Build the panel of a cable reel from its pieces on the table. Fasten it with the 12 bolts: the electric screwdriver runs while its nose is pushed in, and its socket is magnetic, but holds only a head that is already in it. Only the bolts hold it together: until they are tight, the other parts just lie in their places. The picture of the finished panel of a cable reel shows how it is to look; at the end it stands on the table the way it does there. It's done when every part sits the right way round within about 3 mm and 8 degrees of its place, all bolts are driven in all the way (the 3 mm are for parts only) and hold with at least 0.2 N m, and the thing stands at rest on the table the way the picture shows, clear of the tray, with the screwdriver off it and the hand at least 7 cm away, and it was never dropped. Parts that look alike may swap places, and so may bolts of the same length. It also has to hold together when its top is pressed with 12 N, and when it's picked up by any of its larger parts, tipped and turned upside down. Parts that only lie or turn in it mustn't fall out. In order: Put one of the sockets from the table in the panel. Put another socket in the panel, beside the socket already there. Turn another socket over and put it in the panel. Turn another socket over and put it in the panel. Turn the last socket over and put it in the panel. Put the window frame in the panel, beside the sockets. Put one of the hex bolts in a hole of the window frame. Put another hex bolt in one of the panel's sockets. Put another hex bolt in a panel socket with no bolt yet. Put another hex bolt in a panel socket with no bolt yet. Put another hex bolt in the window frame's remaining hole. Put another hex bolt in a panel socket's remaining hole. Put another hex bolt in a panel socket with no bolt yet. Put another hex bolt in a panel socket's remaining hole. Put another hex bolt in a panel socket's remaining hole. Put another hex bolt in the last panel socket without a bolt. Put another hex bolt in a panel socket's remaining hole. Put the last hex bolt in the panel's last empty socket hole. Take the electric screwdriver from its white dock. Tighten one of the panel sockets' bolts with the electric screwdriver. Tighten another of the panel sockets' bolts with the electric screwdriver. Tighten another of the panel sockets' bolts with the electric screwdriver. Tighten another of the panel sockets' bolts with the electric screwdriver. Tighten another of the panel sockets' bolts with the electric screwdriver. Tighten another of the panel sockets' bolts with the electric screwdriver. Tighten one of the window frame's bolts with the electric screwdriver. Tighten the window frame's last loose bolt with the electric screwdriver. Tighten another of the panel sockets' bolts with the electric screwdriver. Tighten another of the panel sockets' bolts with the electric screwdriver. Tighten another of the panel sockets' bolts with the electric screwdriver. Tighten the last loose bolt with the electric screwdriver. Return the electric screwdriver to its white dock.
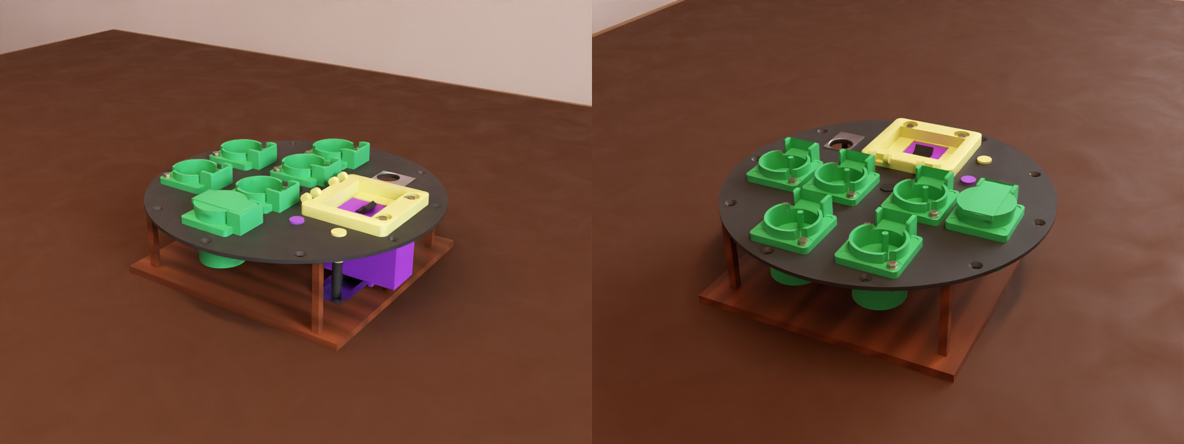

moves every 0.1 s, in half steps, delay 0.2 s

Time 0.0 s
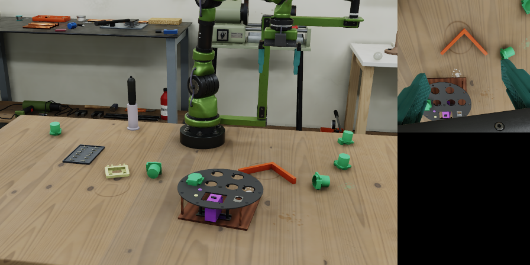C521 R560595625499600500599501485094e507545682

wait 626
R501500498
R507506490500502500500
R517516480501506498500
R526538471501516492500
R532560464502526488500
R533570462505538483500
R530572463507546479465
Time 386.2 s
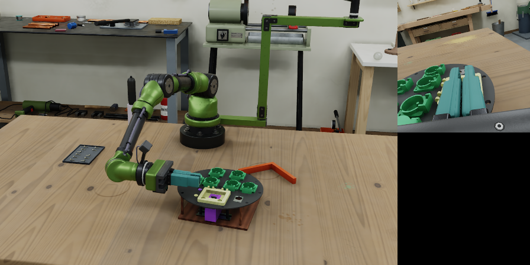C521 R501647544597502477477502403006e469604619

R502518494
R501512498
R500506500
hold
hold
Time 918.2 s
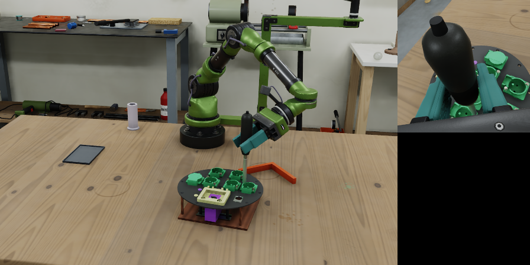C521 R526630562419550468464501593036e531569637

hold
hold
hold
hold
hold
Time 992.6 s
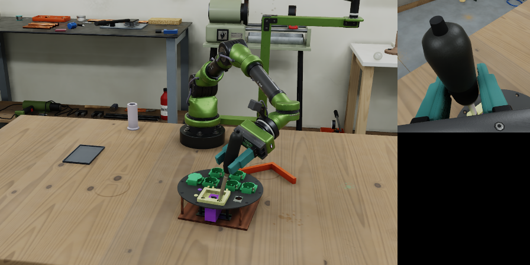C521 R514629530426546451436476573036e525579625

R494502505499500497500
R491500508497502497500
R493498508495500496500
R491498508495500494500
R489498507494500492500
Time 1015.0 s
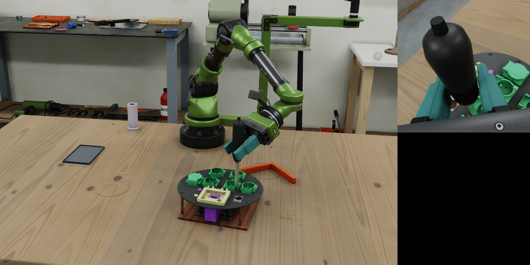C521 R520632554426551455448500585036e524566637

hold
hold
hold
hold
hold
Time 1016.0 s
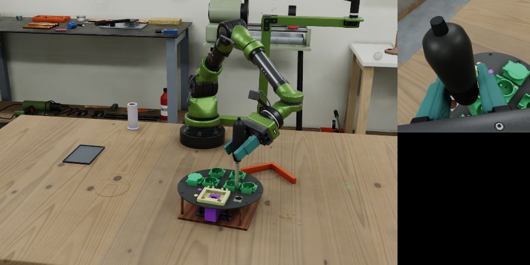C521 R520632554426550455448500585036e525566637

hold
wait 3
R501504498499500502500
R503502497503500503500
R509500490510500509500
R516500484515500517500
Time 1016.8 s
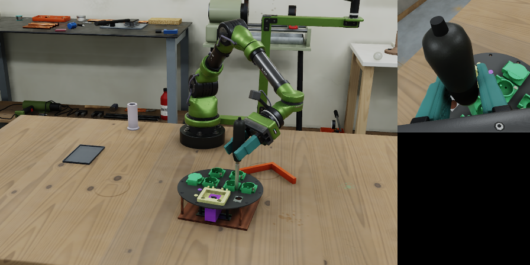C521 R521632554426550455448499585036e525566637

R521504481519500521500
R521506481520500523500
R521506481520500523500
R518506483519498521500
R517506485517498518500
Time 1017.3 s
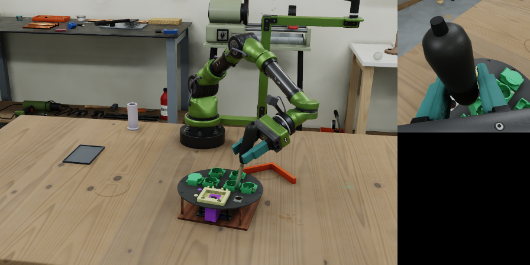C521 R525631549417543463451476584036e533576632

R514506488516498516500
R511504493511500512500
R506502495506500506500
R503498497
R501494498502500501500
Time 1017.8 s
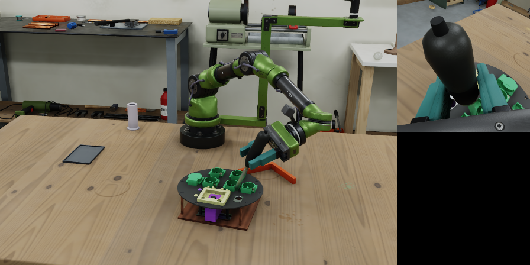C521 R529632546412535468455459579036e541588628

hold
R500496500
hold
hold
hold
hold
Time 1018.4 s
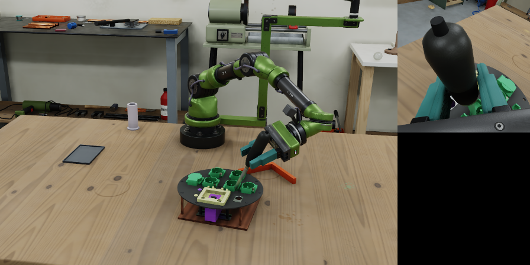C521 R529632546412535468455458579036e541589628

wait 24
R500498500
R500494500
R502490501498500499500
R513484500496494492500
R521482500493488487500
R523484499492486485500
R523488499493486483500
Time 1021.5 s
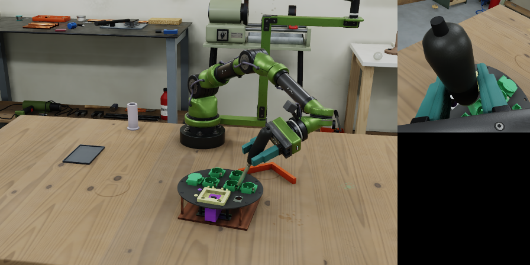C521 R531629546414537465451461578036e541587629

R521492498493488483500e476470509
R519496500493490487500
R515504500495492490500
R510508501496494492500
R504510501
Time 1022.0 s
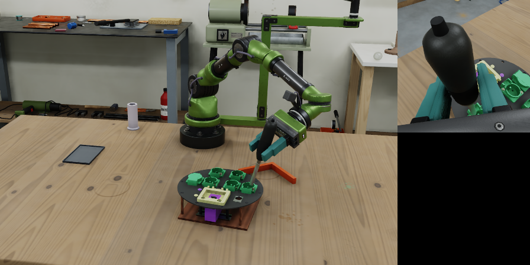C521 R537627545424545453438474574036e536578632

R502508501
R500506500
R500504500
R497502501
R497502503
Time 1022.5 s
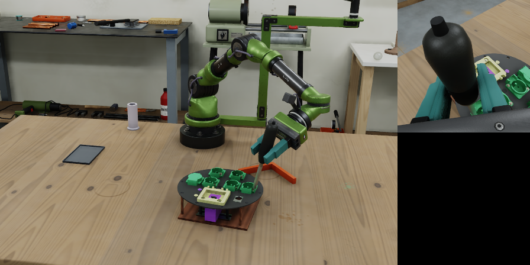C521 R537630546426547451436476573036e535577632

R494500505499500497500
R492500506497500495500
R492498506494500494500
R494498506494500492500
R492498506492500491500
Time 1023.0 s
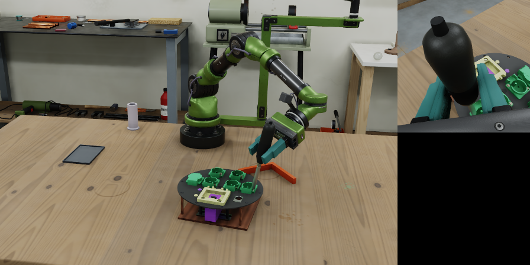C521 R536630546428547450435480574036e534575633

R490498505489502488500
R487500508487502488500
R486500510487500488500
R488500511491500489500
R491500508492500491500
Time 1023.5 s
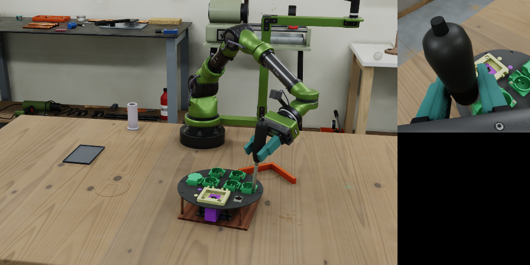C521 R533630548432549445434493575036e530570635

R496500505
R499500502
hold
hold
hold
hold
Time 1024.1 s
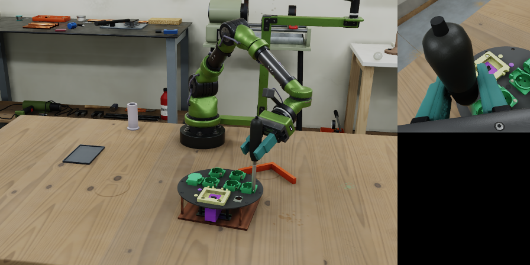C521 R532630550435550443434500575036e526566638

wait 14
R500502500
R498506499
R498510499
R500512500
R500512500
hold
hold
R498510499
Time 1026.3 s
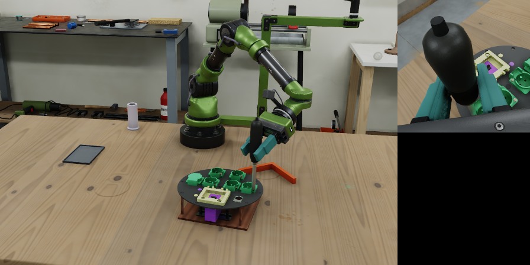C521 R532631550435550443434500575036e527567637

hold
hold
R500508500
R500510500
hold
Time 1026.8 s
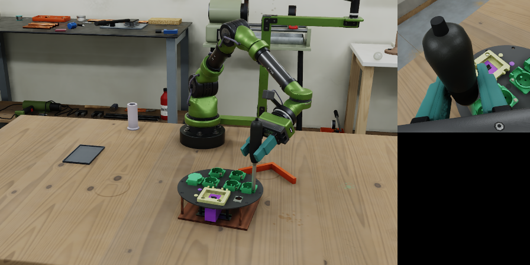C521 R532631550435550443434500575036e527567637

hold
hold
hold
hold
R498510499
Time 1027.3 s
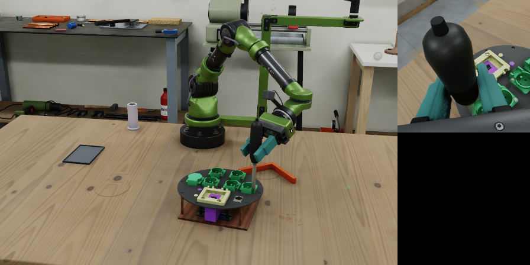C521 R532631550435550443434500575036e527567637

hold
R500510500
hold
hold
R498510499
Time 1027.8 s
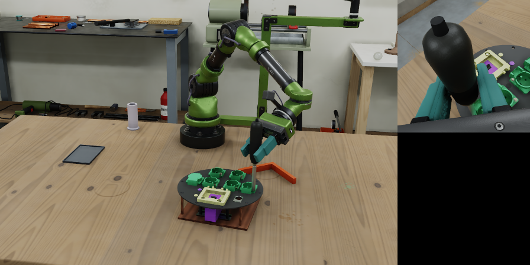C521 R532631550435550443434500575036e527567637

hold
hold
hold
hold
hold
